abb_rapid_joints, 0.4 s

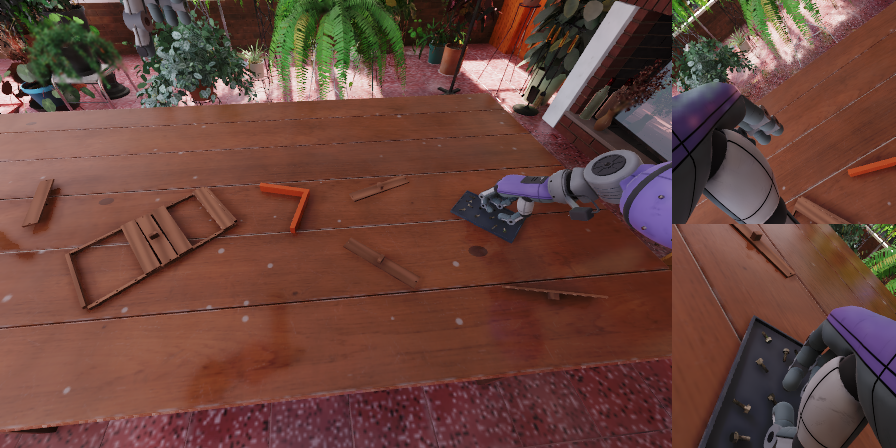R joints 89 65 -75 63 123 -43 -62, 573 -420 9, 7 5 -100, 80 60 9, 4, tips 17 33 106, 18 61 108, 7 43 74, -10 40 66. L joints 119 32 -43 97 58 -114 44, 561 158 397, 0 0 -100, -100 0 0, 96, tips 15 12 123, 21 -106 124, 4 -106 125, -13 -107 122. Torso joints 369. Base. Head -5 50. Camera 181 -6 483, 64 -5 -77, -8 -100 0
T_ROB_R: MoveAbsJ [88.5,64.5,-75.4,62.7,123.4,-43.0,-62.2], vmax, fine, tool0;
T_ROB_R: g_MoveTo 4.4;
T_ROB_R: Set_thumb [17.3,32.8,106.1];
T_ROB_R: Set_index [17.8,61.4,108.2];
T_ROB_R: Set_middle [6.6,43.1,73.7];
T_ROB_R: Set_ring [-10.0,40.0,66.2];
T_ROB_L: MoveAbsJ [118.8,32.4,-42.6,97.4,58.2,-114.3,44.2], vmax, fine, tool0;
T_ROB_L: g_MoveTo 96.0;
T_ROB_L: Set_thumb [15.0,12.0,123.1];
T_ROB_L: Set_index [21.1,-105.7,124.2];
T_ROB_L: Set_middle [4.0,-106.2,125.3];
T_ROB_L: Set_ring [-12.5,-106.9,121.5];
Set_torso [368.8];
Set_base [0.0,0.0,0.0];
Set_head [-4.8,50.0];

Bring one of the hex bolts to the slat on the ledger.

T_ROB_R: MoveAbsJ [87.2,63.8,-75.0,61.9,123.9,-42.0,-62.9], vmax, fine, tool0;
T_ROB_R: g_MoveTo 4.8;
T_ROB_R: Set_thumb [17.3,32.4,106.0];
T_ROB_R: Set_index [17.7,61.3,108.2];
T_ROB_R: Set_middle [6.6,43.2,73.9];
T_ROB_R: Set_ring [-9.9,40.6,65.8];
Set_head [-4.9,50.0];
